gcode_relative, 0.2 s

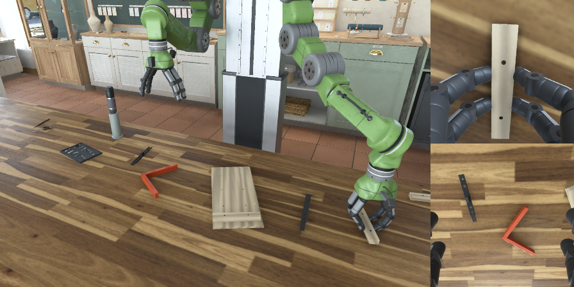R 346 -178 257, 0 0 -100, 0 100 0, 126, tips 18 -74 147, 18 74 147, -18 74 147, -18 -74 147. L 446 521 18, 0 0 -100, 34 -94 0, 16, tips 18 16 145, 18 -16 145, -18 -16 145, -18 16 145. Base. Camera 1195 436 589, -80 -39 -46, -43 90 -1

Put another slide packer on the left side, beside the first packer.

T1 G91 G1 X0.1 Y0.3 Z0.0
T2 G91 G1 X1.3 Y-7.2 Z11.6 A-0.1 B0.1 C-1.5 S1.1
